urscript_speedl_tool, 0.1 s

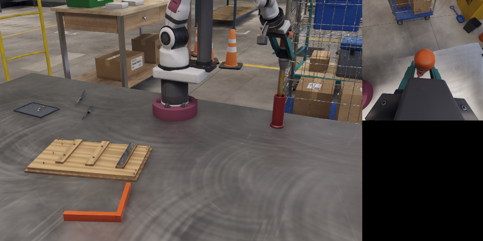R 332 303 1188, 42 79 45, 73 -1 -68, 34. Camera 1318, 0 41 91, 100 1 0

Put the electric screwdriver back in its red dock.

speedl(in_tool([-0.063, 0.000, 0.087, 0.00, 0.00, 0.00]), a=5)
rq_move(255)
